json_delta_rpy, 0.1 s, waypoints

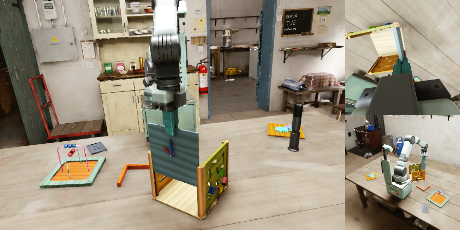R 513 -55 276, -1 0 -100, 72 -70 -1, 6. Camera 1130 -139 536, -94 14 -33, 16 98 -6

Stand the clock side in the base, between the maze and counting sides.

{"arm": {"position": {"x": 0.5, "y": 1.2, "z": -51.6}, "rotation": {"roll": -0.3, "pitch": -0.7, "yaw": 0.1}, "grip": 0.00}}
